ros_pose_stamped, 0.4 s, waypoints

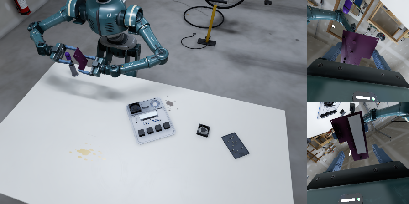R 430 -49 303, 0 100 -1, -94 1 34, 84. L 427 9 253, -1 -100 1, 94 -1 -34, 90. Base. Camera 1260 710 1136, -59 -18 -78, -29 96 0
right_pose: {position: {x: 0.4304, y: -0.0494, z: 0.3034}, orientation: {x: -0.406, y: 0.582, z: 0.576, w: 0.406}}
right_gripper: {position: 0.0844}
left_pose: {position: {x: 0.4272, y: 0.0089, z: 0.2526}, orientation: {x: 0.407, y: 0.575, z: -0.582, w: 0.406}}
left_gripper: {position: 0.0900}
base: {forward: 0.0000, left: 0.0000, turn_left: 0.000}

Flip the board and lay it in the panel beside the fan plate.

right_pose: {position: {x: 0.4337, y: -0.1505, z: 0.2913}, orientation: {x: -0.451, y: 0.708, z: 0.425, w: 0.340}}
left_pose: {position: {x: 0.4469, y: 0.1303, z: 0.2152}, orientation: {x: 0.453, y: 0.674, z: -0.498, w: 0.306}}
left_gripper: {position: 0.0780}
base: {forward: 0.0000, left: 0.0002, turn_left: 0.000}
